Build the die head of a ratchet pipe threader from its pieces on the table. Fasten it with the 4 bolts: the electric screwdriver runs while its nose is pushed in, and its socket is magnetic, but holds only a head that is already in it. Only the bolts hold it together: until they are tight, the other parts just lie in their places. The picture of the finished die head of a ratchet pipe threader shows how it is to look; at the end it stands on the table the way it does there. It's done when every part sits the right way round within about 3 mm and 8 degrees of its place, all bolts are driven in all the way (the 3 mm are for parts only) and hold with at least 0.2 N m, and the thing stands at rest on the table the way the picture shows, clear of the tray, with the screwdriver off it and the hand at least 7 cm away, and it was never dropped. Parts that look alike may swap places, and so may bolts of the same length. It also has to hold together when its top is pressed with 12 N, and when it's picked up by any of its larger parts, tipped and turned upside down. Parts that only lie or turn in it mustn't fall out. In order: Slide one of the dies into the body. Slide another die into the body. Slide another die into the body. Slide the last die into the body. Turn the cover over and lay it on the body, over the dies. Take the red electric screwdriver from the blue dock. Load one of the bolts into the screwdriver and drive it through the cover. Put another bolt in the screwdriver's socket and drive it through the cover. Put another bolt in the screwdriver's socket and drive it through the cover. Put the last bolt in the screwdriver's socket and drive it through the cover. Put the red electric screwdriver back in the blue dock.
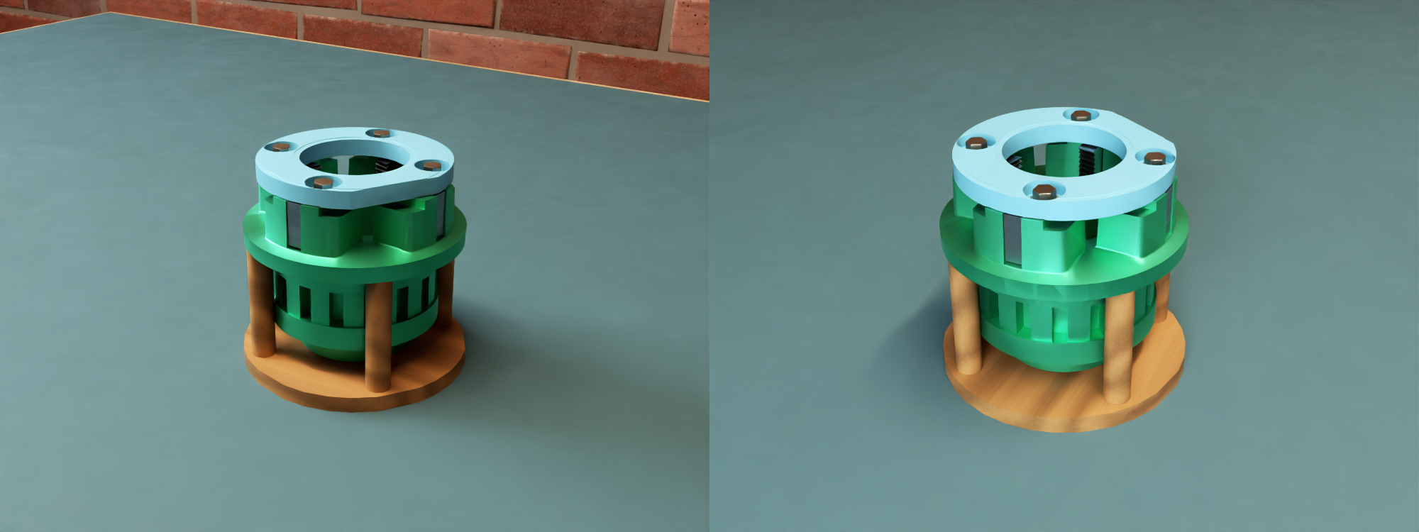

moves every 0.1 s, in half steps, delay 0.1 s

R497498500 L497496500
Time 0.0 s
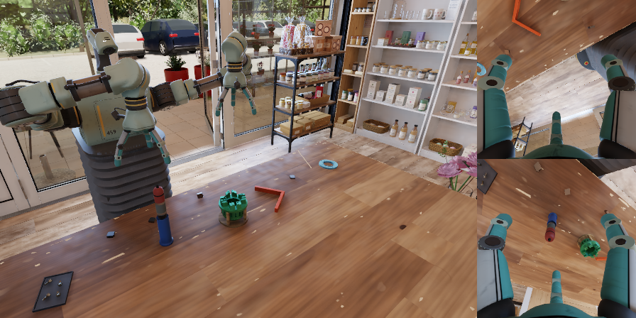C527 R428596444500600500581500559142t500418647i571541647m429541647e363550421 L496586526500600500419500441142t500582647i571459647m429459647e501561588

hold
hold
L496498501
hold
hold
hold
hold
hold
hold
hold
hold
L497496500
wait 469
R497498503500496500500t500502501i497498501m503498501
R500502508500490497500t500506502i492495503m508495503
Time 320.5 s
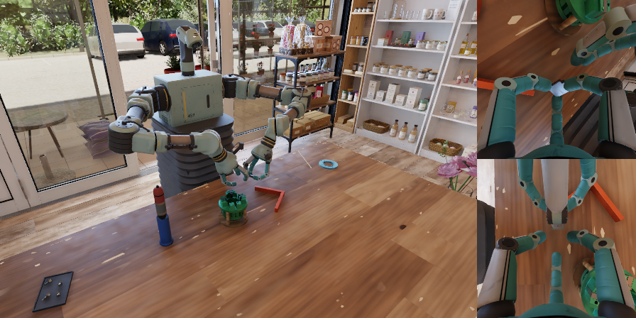C527 R499651499544583533513530406039t500472647i524514646m476514647e407588460 L512655507455583467432444453021t500520631i516492631m484492631e574592586

R478506520
R479504521
R485502521
R487500519
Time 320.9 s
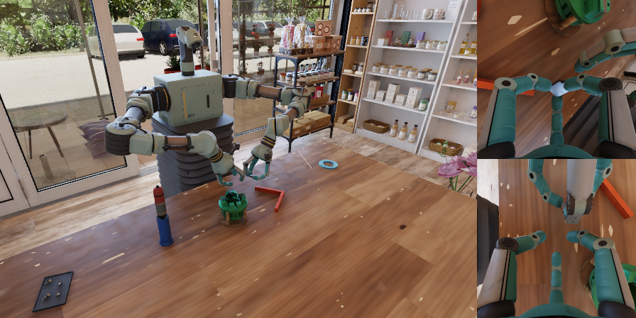C527 R495653503544583533513530406039t500472647i524514646m476514647e404589460 L511655507455583467432444453021t500520631i516492631m484492631e574592586

R492498511
hold
hold
hold
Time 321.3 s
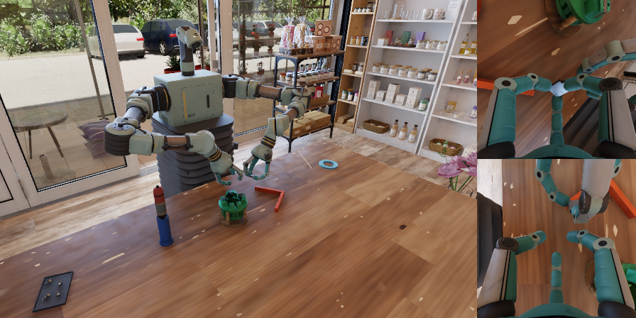C527 R494653504544583533513530406039t500472647i524514646m476514647e403589460 L511655507455583467432444453021t500520631i516492631m484492631e574592586

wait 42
Li489506493
hold
hold
hold
hold
hold
hold
hold
hold
hold
hold
Li490507493
hold
hold
hold
R501498499499500499500
R506496497500498497500
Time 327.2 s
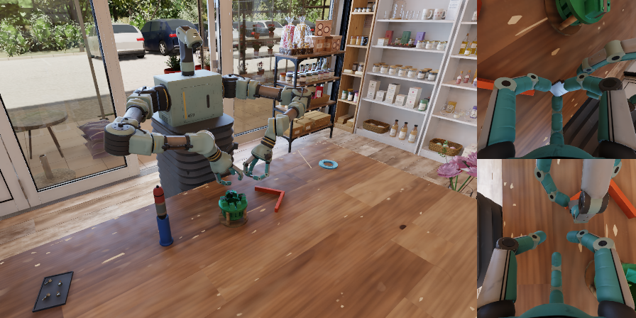C527 R494653504544583533513530406039t500472647i524514646m476514647e403589460 L511655507455583467432444453021t500520631i516492631m484492631e574592586

R511496491499496496500
R518494487499492496500
R524494481499490496500
R529492478499490496500
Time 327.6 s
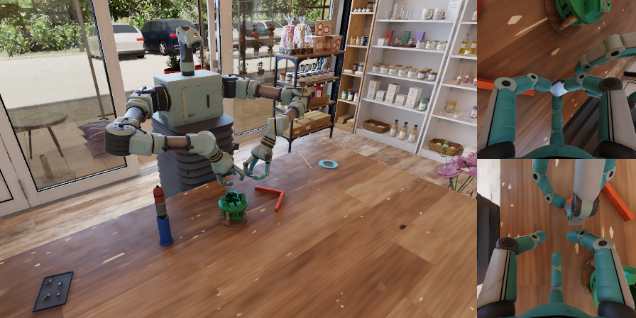C527 R496653503545583533516529406039t500472647i524514646m476514647e404589460 L511655507455583467432444453021t500520631i516492631m484492631e574592586

R531490483500490494500
R528490491499492496500
R525488503499494496500
R526488514
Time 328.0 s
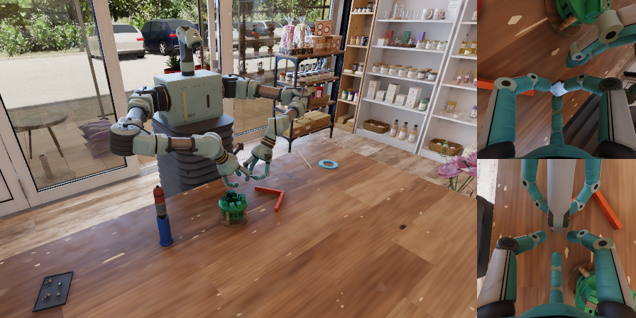C527 R501652499545581536523529407039t500472647i524514646m476514647e408589460 L512655507455583467432444453021t500520631i516492631m484492631e574592586

R523492520
R521500521
R517508517
R514512514
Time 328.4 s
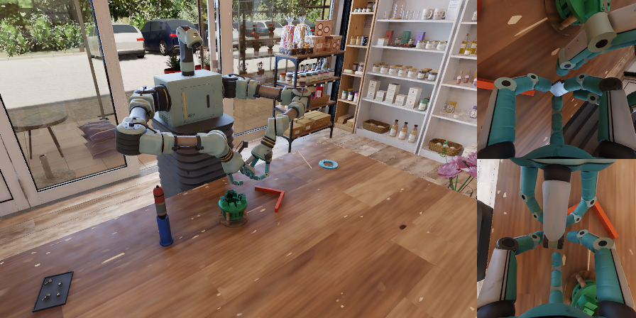C527 R506651502546581536524528407039t500472647i524514646m476514647e413589461 L511655507455583467432444453021t500520631i516492631m484492631e574592586

R510512513
R507508510
hold
R501500504
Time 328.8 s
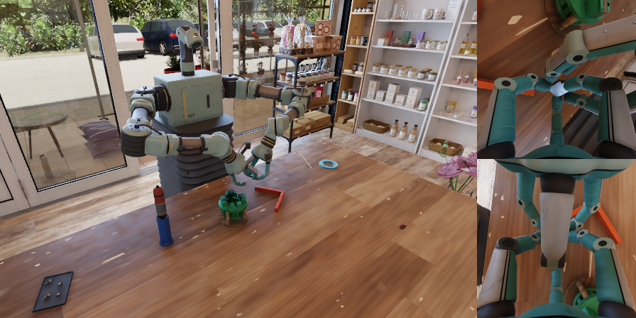C527 R508653504546581536524528407039t500472647i524514646m476514647e416591461 L512655507455583467432444453021t500520631i516492631m484492631e574592586

hold
hold
R499498501 Li490507494
Ri501499501
Ri502499501
Lt500487490
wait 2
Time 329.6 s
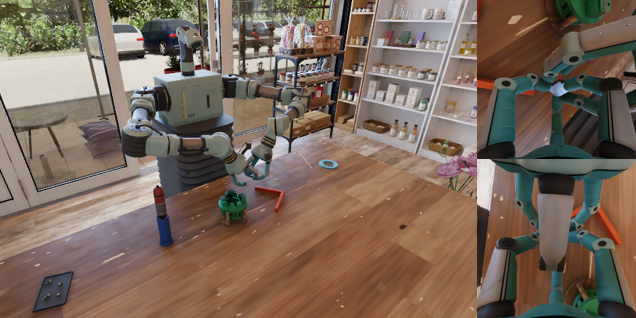C527 R509654504546581536524528407039t500472647i524514647m476514647e416591462 L512655507455583467432444453021t500520631i516492631m484492631e574592586

Ri502499500 Lt500487491
hold
hold
Rt500505500i497497500m504498500
Rt500509500i493495500m507496500
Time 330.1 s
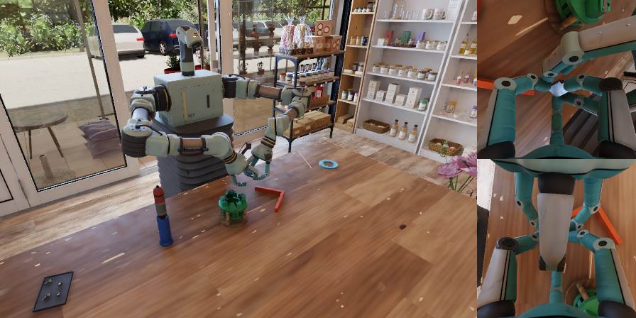C527 R509654504546581536524528407039t500472647i524514647m476514647e416591462 L512655507455583467432444453021t500520631i516491631m484492631e574592586

Rt500504498i495496498m505497498 Li490508493
Rt500508497i490493496m510494496
Rt500509496i490493495m511494495
Li489507493
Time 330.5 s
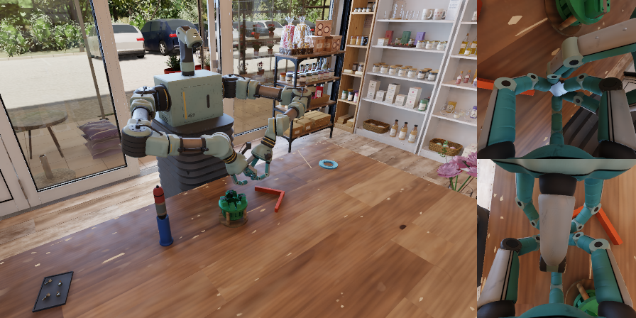C527 R509654504546581536524528407022t500479646i517511645m485509644e416591462 L512655507455583467432444453021t500520631i516492631m484492631e574592586

Rt500508497i492494496m505497498
Ri492493496
hold
hold
hold
hold
Ri493493496
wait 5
Ri493492497
hold
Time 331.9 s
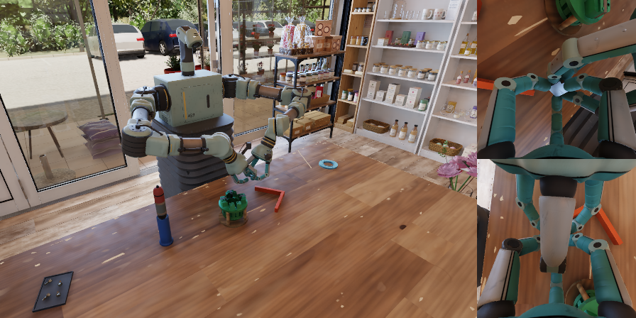C527 R509654504546581536524528407016t500480646i515511645m492505641e416591462 L512655507455583467432444453021t500520631i516492631m484492631e573592586

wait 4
Ri494492496
hold
hold
Lt500493495i493504496m507506495
Lt500499500i499501500m501501500
Lt500501500i501500500m499499500
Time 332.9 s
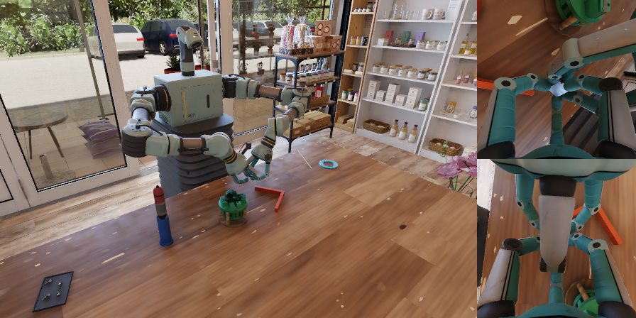C527 R509654504546581536524528407016t500480646i515510645m492505641e416591462 L512655507455583467432444453022t500520631i516491632m484492631e573592586

Lt500503500i502499500m498499500
Lt500503499i503498499m497499499
Lt500505501i505497500m495497500
Li505497500
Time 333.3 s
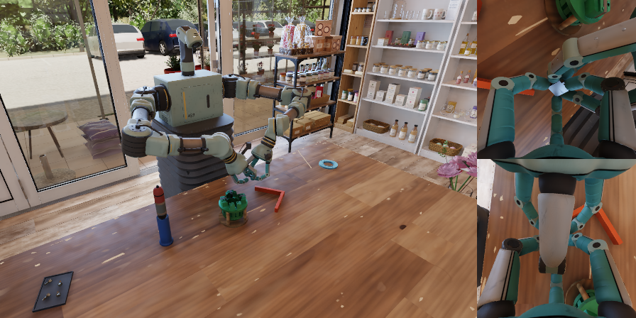C527 R509654504546581536524528407016t500480646i515511645m492505641e416591462 L512655507455583467432444453027t500523631i519490632m482490632e574592586

Ri494491496 Lt500502501i503498501
hold
Li500499500
Lm499499500
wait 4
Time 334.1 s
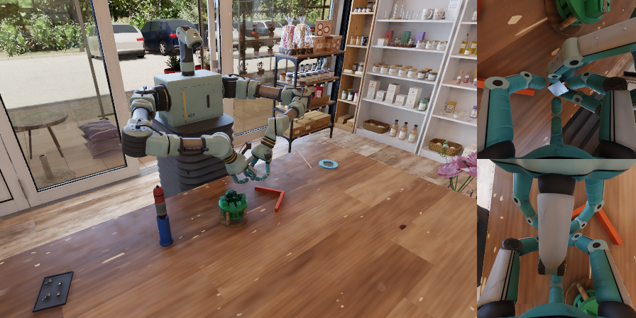C527 R509654504546581536524528407016t500480646i515511645m492505641e416591462 L512655507455583467432444453037t500527632i523487632m477487632e574592586

hold
hold
hold
Ri495490496
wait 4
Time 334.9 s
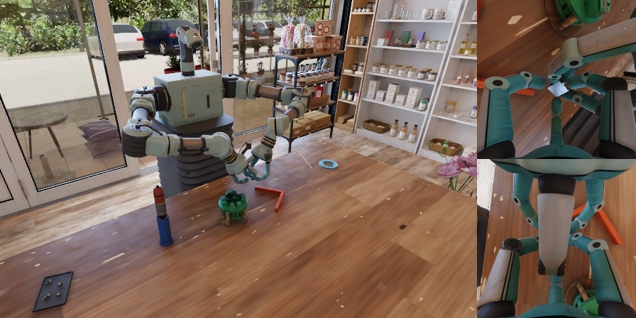C527 R509654504546581536524528407016t500480646i516510646m492505641e416591462 L512655507455583467432444453037t500527632i523487632m477487632e574592586

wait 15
Ri494490495
hold
hold
hold
hold
hold
hold
hold
hold
hold
hold
hold
Ri495490496
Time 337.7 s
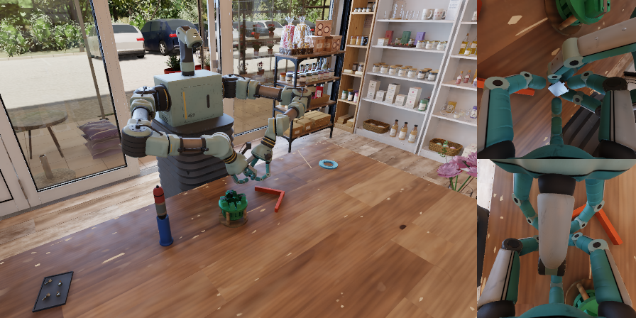C527 R509654504546581536524528407016t500480646i516510645m492505641e416591462 L512655507455583467432444453037t500527632i523487632m477487632e574592586

hold
hold
hold
hold
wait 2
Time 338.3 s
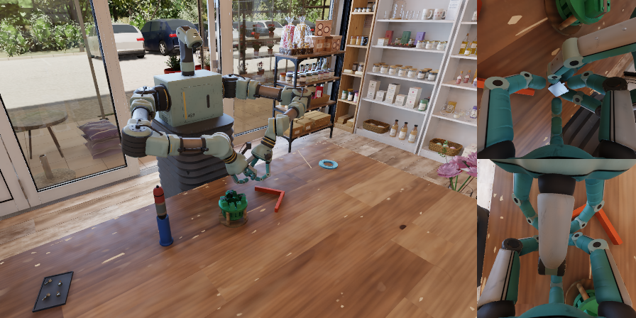C527 R509654504546581536524528407016t500480646i516510645m492505641e416591462 L512655507455583467432444453037t500527632i523487632m477487632e574592586

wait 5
Ri494491496 L499496501
L501490504
L506480508
L514466514
R499496501500502500500 L523454520
R497494500501504501500 L533446524
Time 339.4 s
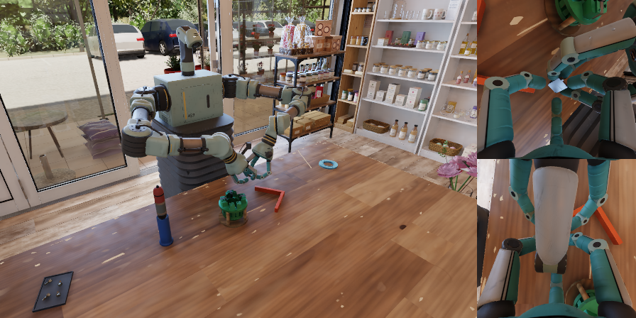C527 R509654504546581536524528407016t500480646i516510645m492505641e416591462 L513652508455583467432444453037t500527632i523487632m477487632e574590587

R496492496503510506500 L540448528504496499500
R494488492509520511500 L551458533508490500500
R494482483513534518500e503480500 L564474540514484500500
R493476476517546525500 L580490544518478498500
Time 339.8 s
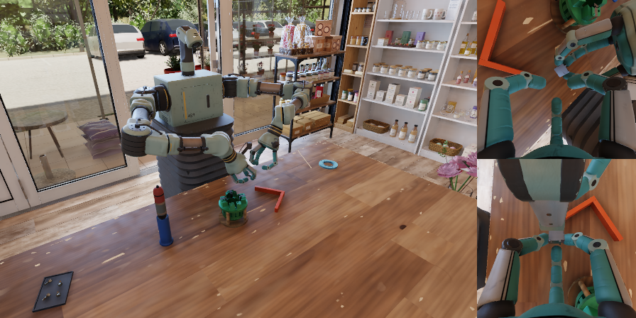C527 R508653503545582535518531406016t500480646i516510645m492505641e416590461 L520644513456583467433445450037t500527632i523487632m477487632e577585595

R494472472520554528500 L590502551523474497500
R494472472522558529500 L595512554523470497500
R494470472522558529500 L597514555523468497500
R493468473520560531500 L597516555524466495500
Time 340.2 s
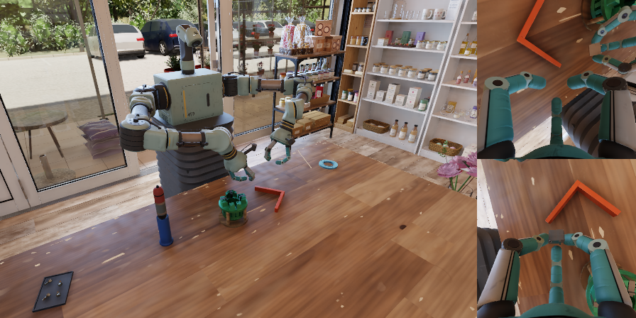C527 R507649498542585532482542411016t500480646i516510645m492505641e416586461 L536643522461588471442453434037t500527632i523487632m477487632e578581605

R490470473519560529500 L597518555524466495500
R490470470517562528500 L600520555523466494500
R490472470519562527500 L597518555521466493500
R491474469519564527500 L594518555521466493500
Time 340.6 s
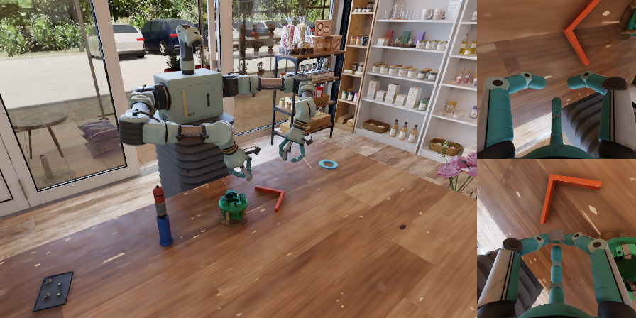C527 R506644493537589527443545431016t500480646i516510645m492505641e416581461 L555647532469592477457465417037t500527632i523487632m477487632e579580615

R491480469516566527500 L593518557521464493500
R491484469514566525500 L594516558518464493500
R491486469514566525500 L598514557518464493500
R491486469516566524500e510480504 L600512555517464491500
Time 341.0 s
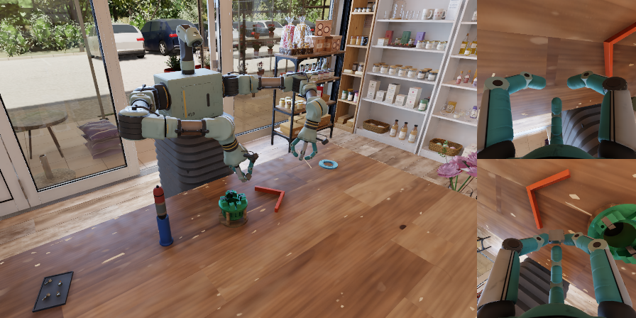C527 R505640487532592523414538466016t500480646i516510645m492505641e417577462 L573651542477596483477478405037t500527632i523487632m477487632e579580621

R490484468514566522500 L601512551518464490500e500492500
R490484468512568522500 L600512553517464488500
R493482468510568521500 L600512553517464488500
R491490469510568521500 L595520554514462489500
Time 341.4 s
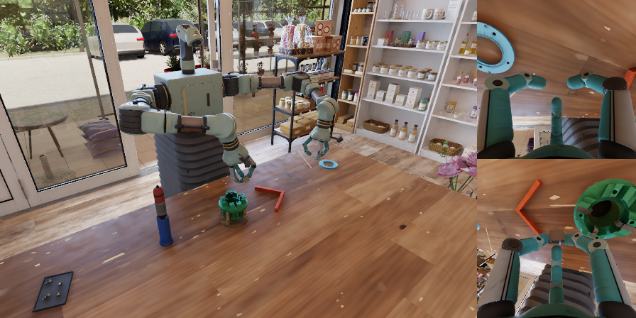C527 R504637481527594519404526509016t500480646i516510645m492505641e418572462 L592654552485598489498489401037t500527632i523487632m477487632e578579624

R493490470509568520500 L597520553514462489500
R493486470509570520500 L597518550513464487500
R493486470507570518500 L591520547511466489500
R491488469507570515500 L577522544508470489500
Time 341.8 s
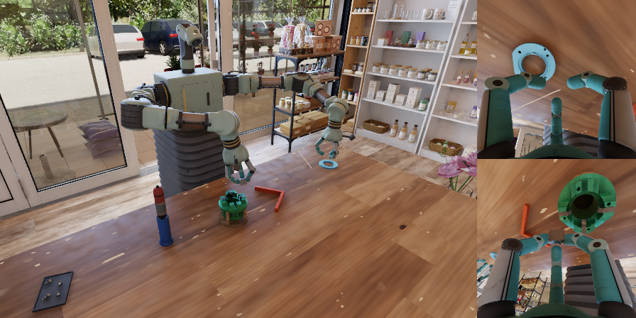C527 R503636475522597513415512551016t500480646i516510645m492505641e419569463 L611658562493600495521497402037t500527632i523487632m477487632e578580623

R491494469506570517500 L557526536507478490500
R490498470504570516500 L536530526506486491500
R490500470504568516500 L517528514504492496500
R490500470504568513500 L506522506
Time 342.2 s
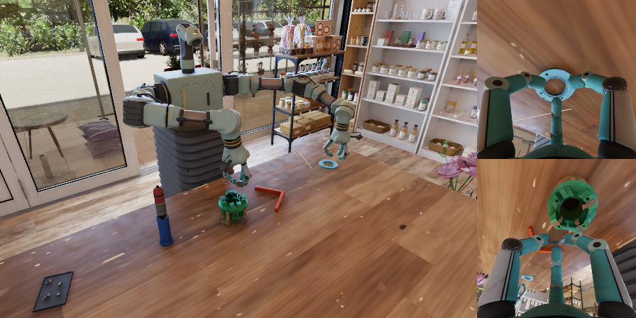C527 R501635469517598509445502583016t500480646i516510645m492505641e421567463 L623664569499600500536500407037t500527632i523487632m477487632e579583620

R491500469503568511500 L499510501
R490502470500570511500 L496504501
R491504472500568511500
R493506473499566510500
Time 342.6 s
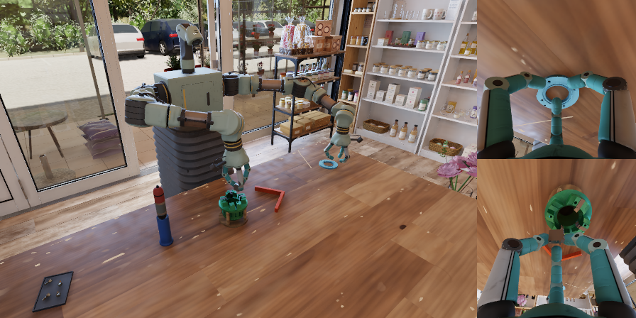C527 R500636463512599505485497599016t500480646i516510645m492505641e422567464 L625667570500600501538501407037t500527632i523487632m477487632e579585619

R493510476500560508500
R493516482499548507500
R493522487499534504500
R494526492499518501500
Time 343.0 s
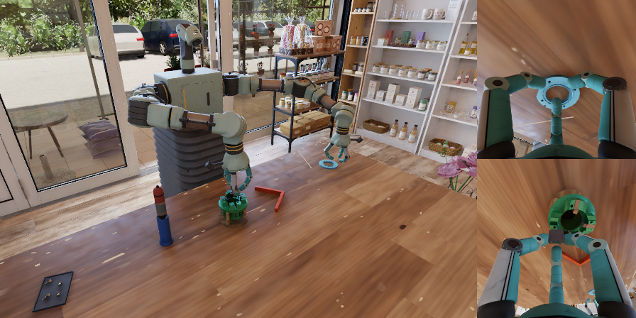C527 R499638458507600501524497597016t500480646i516510645m492505641e425568464 L625667570500600501538501407037t500527632i523487632m477487632e579585619

R496524496
R496518499
R497510500500500500500
hold
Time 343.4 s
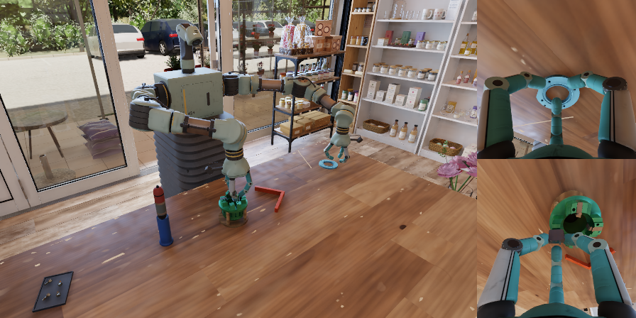C527 R499643457506600500532498595016t500480646i516510645m492505641e425571464 L625667570500600501538501407037t500527632i523487632m477487632e579585619

L497496500
hold
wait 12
Ri493492496
hold
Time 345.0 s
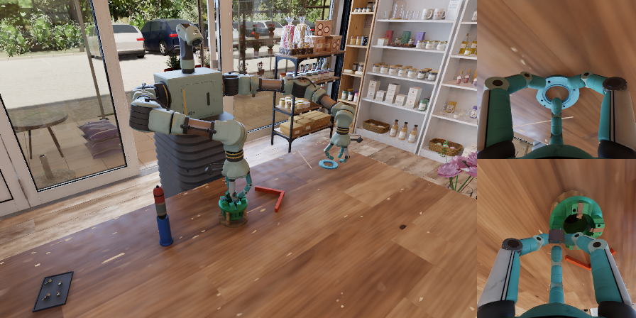C527 R499643457506600500532498595016t500480646i516510645m492505641e425571464 L625667570500600501538501407037t500527632i523487632m477487632e579585619

hold
Ri494491496
hold
hold
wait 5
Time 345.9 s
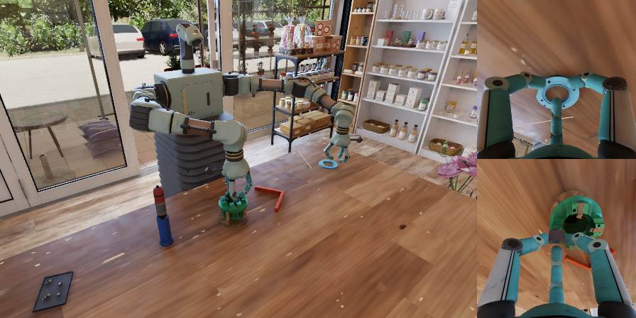C527 R499643457506600500532498595016t500480646i516510645m492505641e425571464 L625667570500600501538501407037t500527632i523487632m477487632e579585619

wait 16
Rt499508497
Rt499508497
Rt499508497
Rt499508497
Rt499508497
Rt499508497
Rt499508497
hold
hold
hold
Rt499508496
Rt499508496
hold
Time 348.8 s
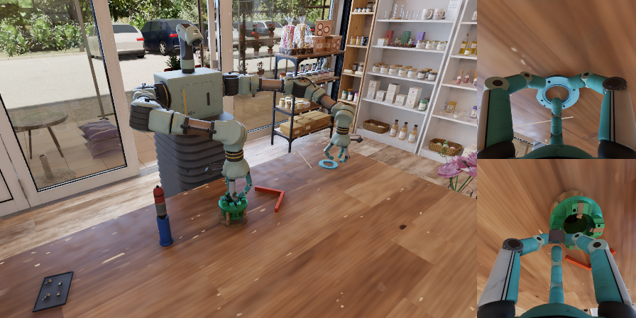C527 R499643457506600500532498595016t500480646i516510645m492505641e425571464 L625667570500600501538501407037t500527632i523487632m477487632e579585619

Rt499508497
Rt499508497
Rt499508497
Rt499508497
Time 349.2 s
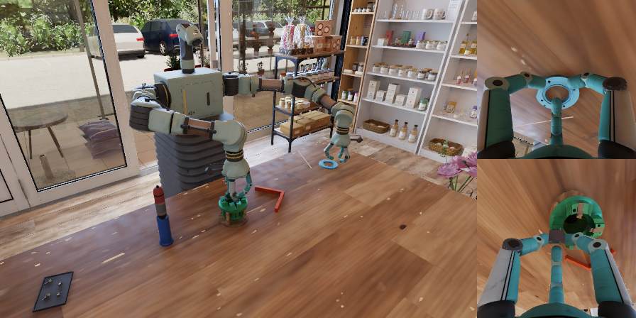C527 R499643457506600500532498595016t500480646i516510645m492505641e425571464 L625667570500600501538501407037t500527632i523487632m477487632e579585619

Rt499508497
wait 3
Rt499508496
Rt499508496
hold
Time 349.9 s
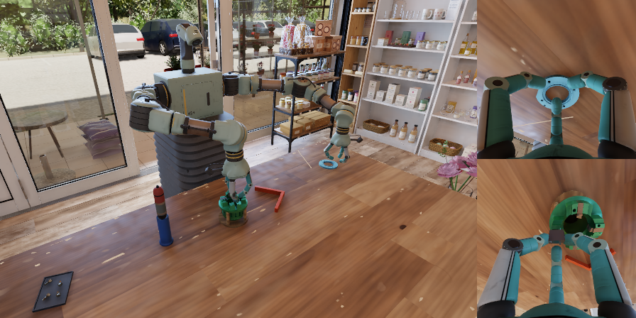C527 R499643457506600500532498595016t500480646i516510645m492505641e425571464 L625667570500600501538501407037t500527632i523487632m477487632e579585619

Rt499508497
Rt499508497
Rt499508497
Rt499508497
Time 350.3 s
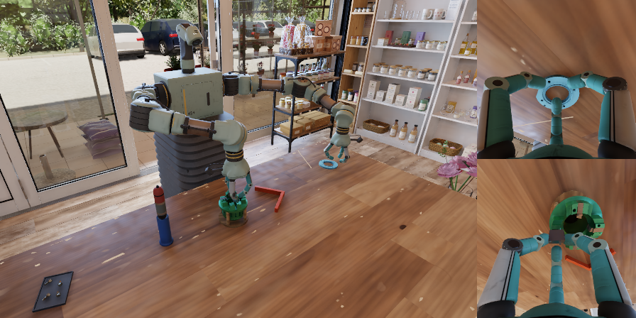C527 R499643457506600500532498595016t500480646i516510645m492505641e425571464 L625667570500600501538501407037t500527632i523487632m477487632e579585619

Rt499508497
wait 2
Rt499508496
Rt499508496
hold
Rt499508497
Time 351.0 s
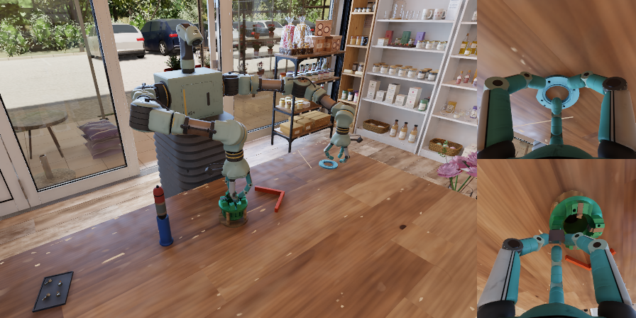C527 R499643457506600500532498595016t500480646i516510645m492505641e425571464 L625667570500600501538501407037t500527632i523487632m477487632e579585619

Rt499508497
Rt499508497
Rt499508497
Rt499508497
R499502501499500501500
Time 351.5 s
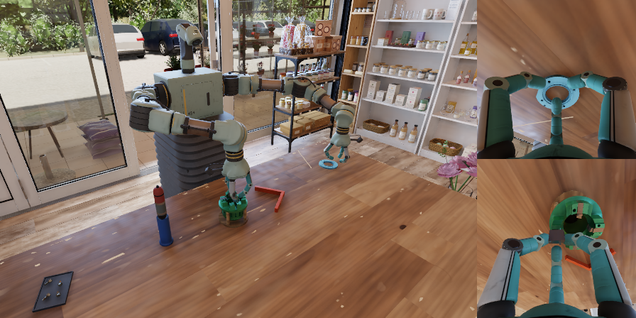C527 R499643457506600500532498595016t500480646i516510645m492505641e425571464 L625667570500600501538501407037t500527632i523487632m477487632e579585619

R501506501496502504500t499508496
R503508503494502506500t499508496
R503506503494502506500
R503506503t499508497
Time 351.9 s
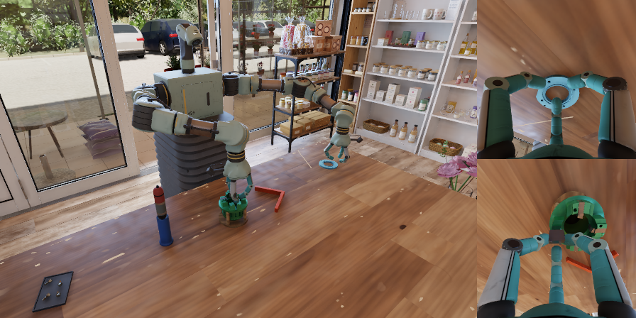C527 R499645457504600498532501595016t500480646i516510645m492505641e427571464 L625667570500600501538501407037t500527632i523487632m477487632e579585619

R501506501500500497500t499508497
R500504500503500491500t499508497
R497500500504500484500t499508497
R496498499505502477500i495490496
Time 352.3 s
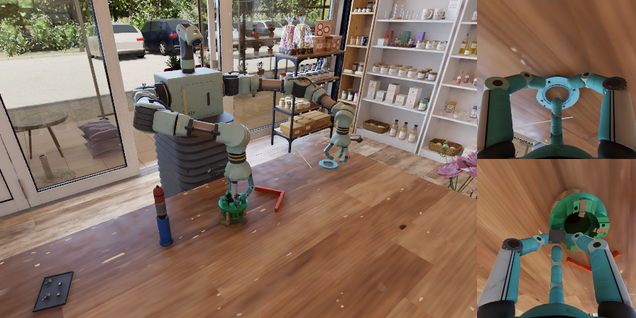C527 R500646457506600498533500595016t500480646i516510645m492505641e428573465 L625667570500600501538501407037t500527632i523487632m477487632e579585619

R494496500507500473500
R492496500507500470500t499508496
R492496500507500470500t499508496i494491496
R490498499507500470500
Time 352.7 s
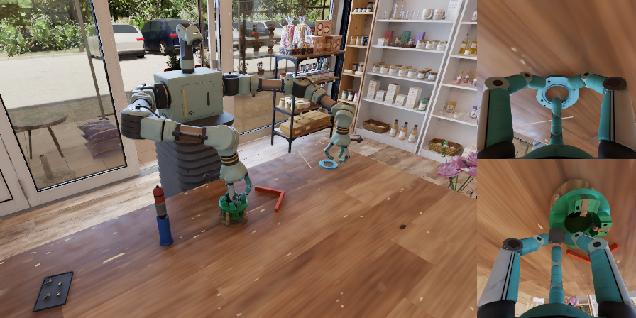C527 R500646457522598501532491594016t500480646i517510645m492505641e418576462 L625667570500600501538501407037t500527632i523487632m477487632e579585619

R490502499507500473500t499508497
R490504499505500483500t499508497
R494506500t499508497
R499508501500500500500t499508497
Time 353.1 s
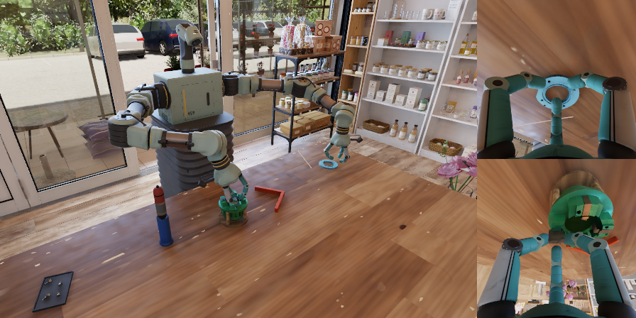C527 R499647457535593505530483594016t500480646i517510645m492505641e408582460 L624667570500600501538501407037t500527632i523487632m477487632e579585619

R499510501499500504500t499508497i493492496
R497510503t499508497
R497494500500500500500
hold
